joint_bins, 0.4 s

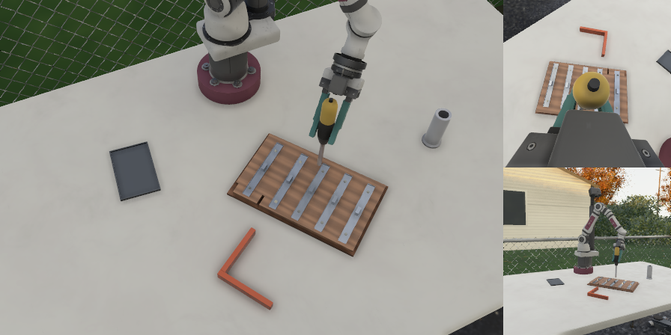R joints -33 22 120 -70 58 111, 373 63 166, 38 -49 -78, -79 -61 0, 32. Camera 942 -367 1071, -51 23 -83, 42 91 0

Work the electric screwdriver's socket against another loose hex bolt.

130 113 155 122 123 145 0
